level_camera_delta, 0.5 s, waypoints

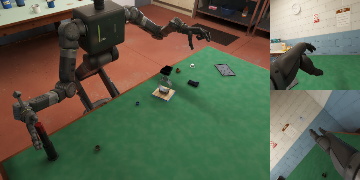R -334 624 537, 100 -6 -5, -5 -15 -99, 46, tips 69 88 86, 34 144 96, 5 154 102, -23 148 93, -49 121 85. L 384 547 1081, 28 59 -75, -75 63 22, 84, tips 15 3 125, 24 -96 125, 6 -97 125, -10 -40 66, -21 -39 60. Base. Camera 835, 0 64 77, 100 0 0

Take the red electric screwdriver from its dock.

R500500500499501499454t496506496i490446514m499450518r506463521l507483512 L500500500500500500499t500500500i500500500m500500500r500500500l500500500
